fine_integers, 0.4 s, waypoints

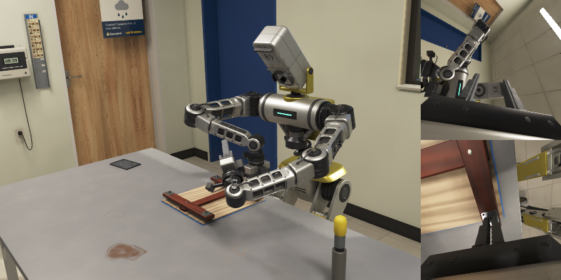R 237 -43 807, 0 0 -100, -100 7 0, 6. L 472 40 1067, -53 -71 46, 50 17 85, 50. Base. Camera 1451 1092 1529, -62 -73 -29, -75 66 -5
23704,-4325,80703,21432,-22943,-71,569,47190,4026,106659,11121,-1952,-8486,4989,0,0,0

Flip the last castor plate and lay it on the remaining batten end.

23834,-4403,80460,21391,-22948,0,2969,47219,3974,106659,11118,-1967,-8500,4989,-2,-2,2
